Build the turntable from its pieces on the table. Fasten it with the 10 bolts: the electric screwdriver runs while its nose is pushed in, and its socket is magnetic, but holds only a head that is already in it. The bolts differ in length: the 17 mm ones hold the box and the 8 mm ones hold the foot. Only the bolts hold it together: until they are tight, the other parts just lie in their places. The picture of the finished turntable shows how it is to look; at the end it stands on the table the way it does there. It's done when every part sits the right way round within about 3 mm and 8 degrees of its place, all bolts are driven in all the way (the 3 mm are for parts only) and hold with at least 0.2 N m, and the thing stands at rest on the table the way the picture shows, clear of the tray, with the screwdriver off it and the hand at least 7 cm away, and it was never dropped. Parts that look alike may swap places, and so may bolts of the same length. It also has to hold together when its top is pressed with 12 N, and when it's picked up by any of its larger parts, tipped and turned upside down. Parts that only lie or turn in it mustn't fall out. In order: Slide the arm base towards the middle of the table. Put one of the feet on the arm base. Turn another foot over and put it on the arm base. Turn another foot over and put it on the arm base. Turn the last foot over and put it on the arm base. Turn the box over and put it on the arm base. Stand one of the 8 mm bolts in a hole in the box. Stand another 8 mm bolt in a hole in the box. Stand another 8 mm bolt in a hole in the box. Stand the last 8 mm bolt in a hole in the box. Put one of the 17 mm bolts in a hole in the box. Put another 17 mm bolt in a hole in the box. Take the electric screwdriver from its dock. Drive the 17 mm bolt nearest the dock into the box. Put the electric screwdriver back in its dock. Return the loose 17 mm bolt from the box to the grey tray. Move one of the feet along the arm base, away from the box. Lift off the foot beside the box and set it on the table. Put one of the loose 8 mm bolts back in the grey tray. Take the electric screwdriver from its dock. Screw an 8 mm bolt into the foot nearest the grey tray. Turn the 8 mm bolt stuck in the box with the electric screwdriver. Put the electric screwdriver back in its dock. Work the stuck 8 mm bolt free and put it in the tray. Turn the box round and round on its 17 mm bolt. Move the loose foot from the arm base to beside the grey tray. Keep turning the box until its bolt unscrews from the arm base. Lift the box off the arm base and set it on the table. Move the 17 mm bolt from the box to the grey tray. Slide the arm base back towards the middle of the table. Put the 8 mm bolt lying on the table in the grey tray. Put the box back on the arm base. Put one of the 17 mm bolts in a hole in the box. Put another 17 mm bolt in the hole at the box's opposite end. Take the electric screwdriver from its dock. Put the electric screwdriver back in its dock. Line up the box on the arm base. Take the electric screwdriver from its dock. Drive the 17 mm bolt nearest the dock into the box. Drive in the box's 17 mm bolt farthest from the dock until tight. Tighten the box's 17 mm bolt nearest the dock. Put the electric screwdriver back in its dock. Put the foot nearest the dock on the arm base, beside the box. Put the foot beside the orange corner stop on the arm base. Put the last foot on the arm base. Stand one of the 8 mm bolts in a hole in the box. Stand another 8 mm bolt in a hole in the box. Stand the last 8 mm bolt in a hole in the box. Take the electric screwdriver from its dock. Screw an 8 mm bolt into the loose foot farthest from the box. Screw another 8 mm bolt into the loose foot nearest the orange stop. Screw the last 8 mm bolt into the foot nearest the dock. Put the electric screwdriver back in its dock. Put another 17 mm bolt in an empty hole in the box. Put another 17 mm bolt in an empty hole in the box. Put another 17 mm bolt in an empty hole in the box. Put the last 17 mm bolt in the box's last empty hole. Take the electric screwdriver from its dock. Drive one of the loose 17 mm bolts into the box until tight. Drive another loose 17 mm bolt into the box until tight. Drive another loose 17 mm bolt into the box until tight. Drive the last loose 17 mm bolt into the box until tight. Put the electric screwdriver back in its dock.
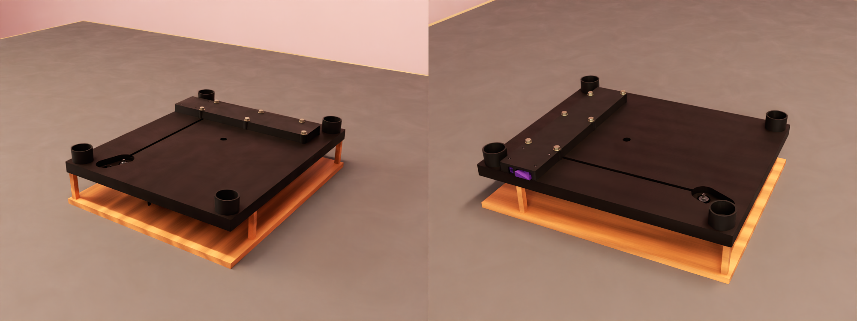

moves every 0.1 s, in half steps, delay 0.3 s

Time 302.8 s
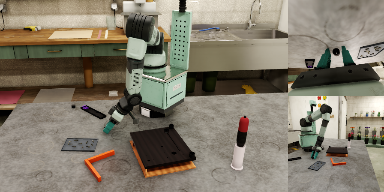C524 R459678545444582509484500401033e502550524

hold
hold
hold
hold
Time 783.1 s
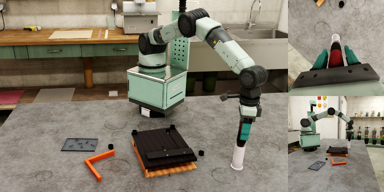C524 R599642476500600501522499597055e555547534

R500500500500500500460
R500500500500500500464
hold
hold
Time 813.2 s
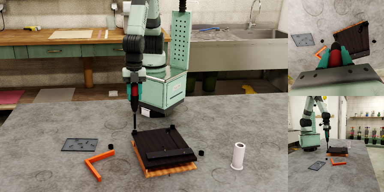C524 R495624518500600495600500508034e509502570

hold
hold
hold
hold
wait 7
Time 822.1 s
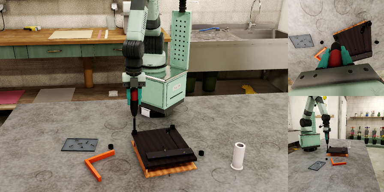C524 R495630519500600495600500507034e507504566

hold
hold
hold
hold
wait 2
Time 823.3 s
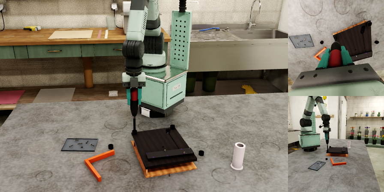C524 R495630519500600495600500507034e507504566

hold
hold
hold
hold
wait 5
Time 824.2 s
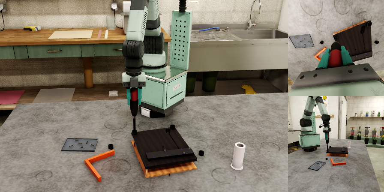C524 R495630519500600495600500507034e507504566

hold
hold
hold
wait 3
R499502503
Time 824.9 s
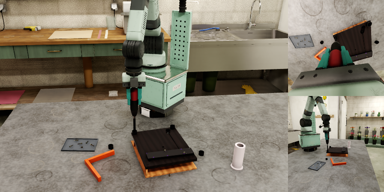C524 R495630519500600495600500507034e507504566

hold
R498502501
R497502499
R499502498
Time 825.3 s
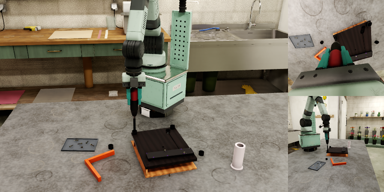C524 R495630519500600495600500507034e507504566

R501502497
R502502499
R503502501
R504502503
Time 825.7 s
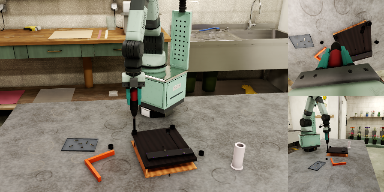C524 R495630518500600496600500507034e507504565

hold
R500502504
hold
R497504504
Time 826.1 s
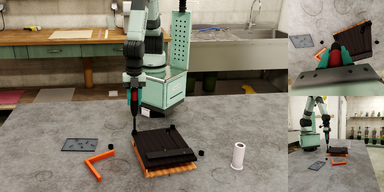C524 R495630519500600495600501507034e508504566

R497504499
R497502499
R498502497
hold
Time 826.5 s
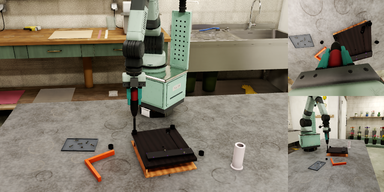C524 R495630519500600495600500507034e507504566

R501502497
R503502498
R504502500
R504502503500500500500
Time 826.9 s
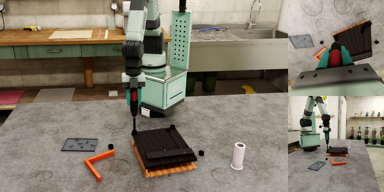C524 R495630518500600496600500507034e507504565

R504502503
R504502503
hold
hold
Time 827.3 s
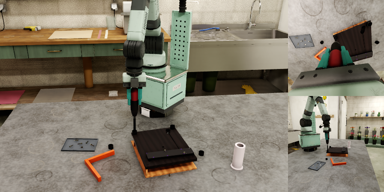C524 R495630519499600495600501507034e508504565

hold
hold
hold
hold
hold
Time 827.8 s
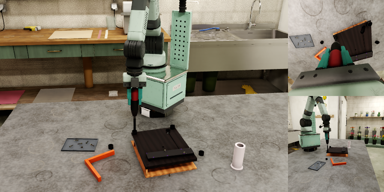C524 R495630519499600495600501507034e508504566

hold
hold
hold
hold
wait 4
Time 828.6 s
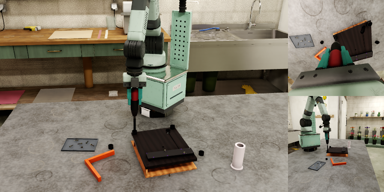C524 R495630519499600495600501507034e508504566

hold
hold
hold
hold
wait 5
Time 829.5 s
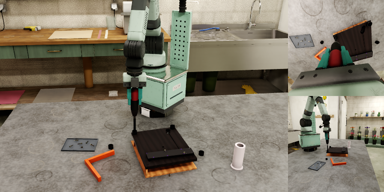C524 R495630519499600495600501507034e508504566

hold
hold
hold
hold
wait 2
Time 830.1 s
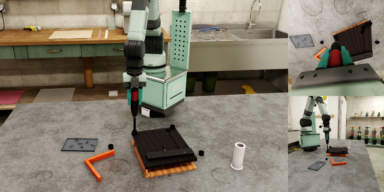C524 R495630519499600495600501507034e508504566

hold
hold
hold
hold
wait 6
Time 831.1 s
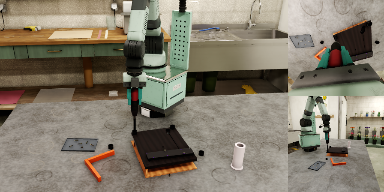C524 R495630519499600495600501507034e508504566

hold
hold
hold
hold
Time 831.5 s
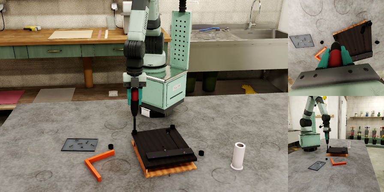C524 R495630519499600495600501507034e508504566

hold
R500502500
R498502501
R498504501
R498506501
hold
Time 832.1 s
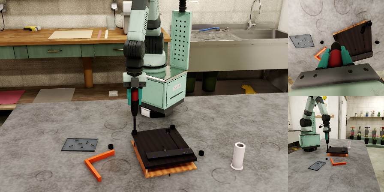C524 R495630519499600495600501507034e508504566

hold
hold
R500506500
hold
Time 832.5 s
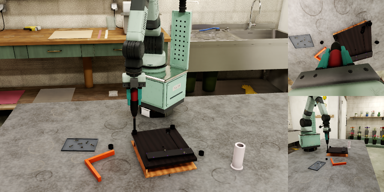C524 R495630519500600495600500507034e507504565

hold
hold
hold
hold
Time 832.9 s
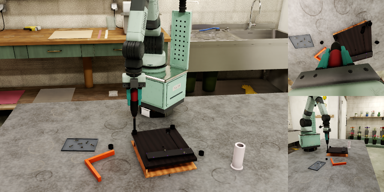C524 R495630518500600496600500507034e507504565

hold
hold
R501506502
hold
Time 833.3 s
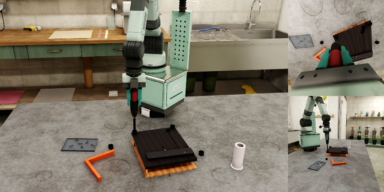C524 R495631518500600496600500507034e507504565

hold
hold
hold
hold
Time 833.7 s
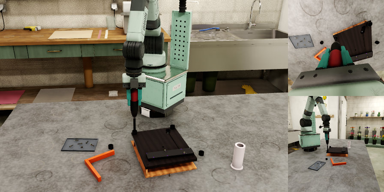C524 R495631519500600495600500507034e507504565

hold
hold
R500506500
hold
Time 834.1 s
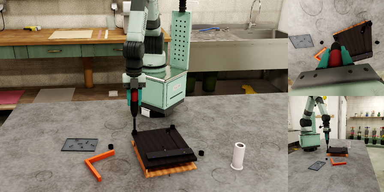C524 R495631519500600495600500507034e507504565

hold
hold
hold
hold
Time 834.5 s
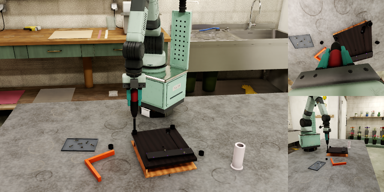C524 R495631518500600496600500507034e507504565

hold
hold
R501506502
hold
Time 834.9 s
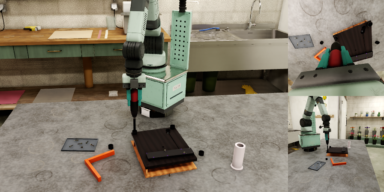C524 R495631518500600496600500507034e507504565

hold
hold
hold
hold
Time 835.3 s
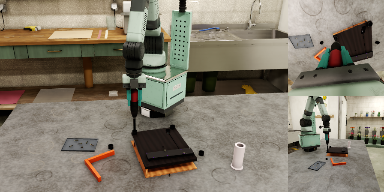C524 R495631519500600495600500507034e507504564

hold
hold
hold
Re469502502
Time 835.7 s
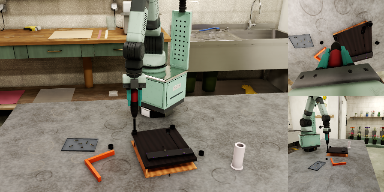C524 R495631519500600495600500507034e507504564

hold
R498504501
hold
hold
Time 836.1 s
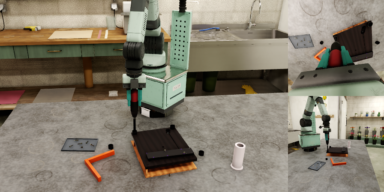C524 R495631519500600495600500507034e504504565

hold
hold
hold
hold
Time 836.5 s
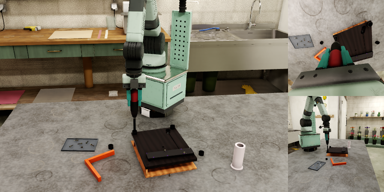C524 R495631518500600495600500507034e504504565

hold
hold
hold
hold
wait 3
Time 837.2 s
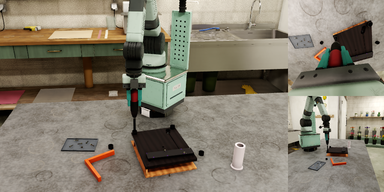C524 R495631518500600495600500507034e504504565

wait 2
R500504500500498500500
R499498498500494500500
R499480498
R497466499
R497470499
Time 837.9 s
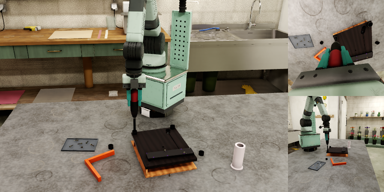C524 R495631518500600496600500509034e504504566

hold
hold
hold
hold
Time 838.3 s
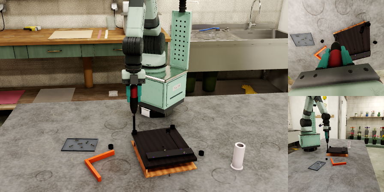C524 R494626518500600495600500509034e504502569

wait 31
R500496500
R500490500
R504482495
R517474481
R534472463
R553476438
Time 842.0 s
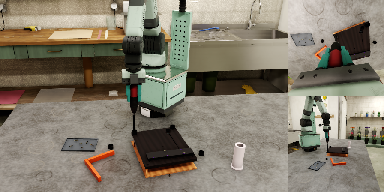C524 R495625518500600495600500509034e504502570

R565480424500502500500
R571482419
R571482419
R572482416
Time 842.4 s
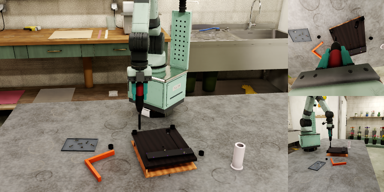C524 R504620507500600496600500509034e509503567

R568484421500502500500
R563486428
R551492439
R534506458
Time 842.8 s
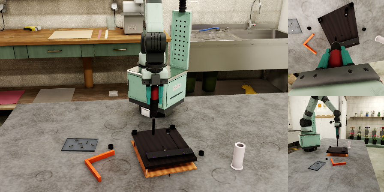C524 R519617490500600496600501508034e514508557

R519514478
R508512491
hold
hold
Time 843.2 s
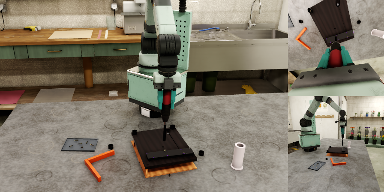C524 R527618481500600496600501508034e518513550

hold
hold
hold
hold
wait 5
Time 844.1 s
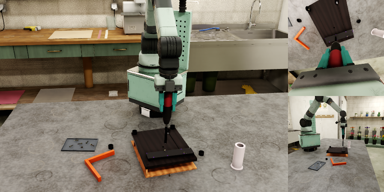C524 R527618481500600496600501508034e518514550

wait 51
R500500500
R500512500
R497522499
R497526499
R497522499
R500518500
R500514500
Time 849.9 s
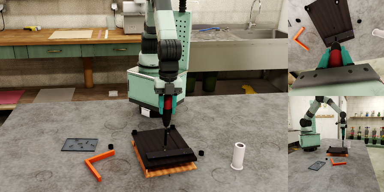C524 R527622480500600496600501508034e518515548

R500510500
R500506500
hold
hold
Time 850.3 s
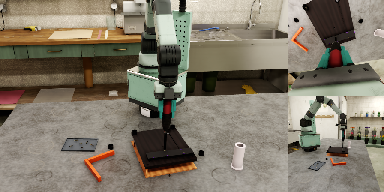C524 R526626481500600496600501508034e518517547

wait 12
R500498500502500499500
hold
hold
R500500500
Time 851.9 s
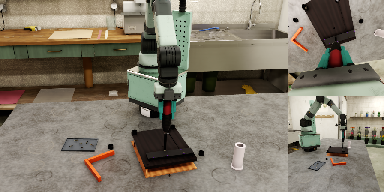C524 R527626480500600497600500508034e518517546

R500502500
R500502500
R500502500
hold
hold
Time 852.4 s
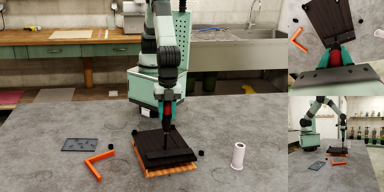C524 R527627480500600497600500508034e518517546

hold
hold
hold
hold
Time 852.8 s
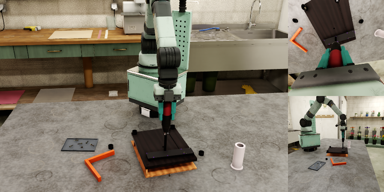C524 R527627480500600497600500508034e518517546

hold
hold
hold
hold
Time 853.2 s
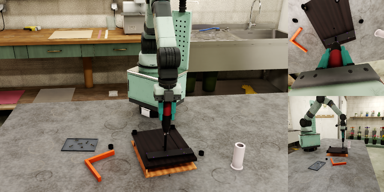C524 R527627480500600497600500508034e518517546

hold
hold
hold
hold
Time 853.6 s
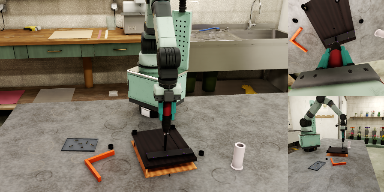C524 R527627480500600497600500508034e518517546

hold
R500498500
hold
hold
hold
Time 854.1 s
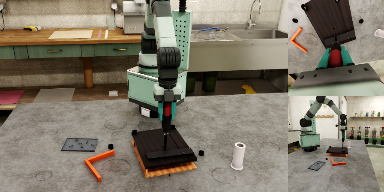C524 R527627480500600497600500508034e518517546

hold
hold
hold
hold
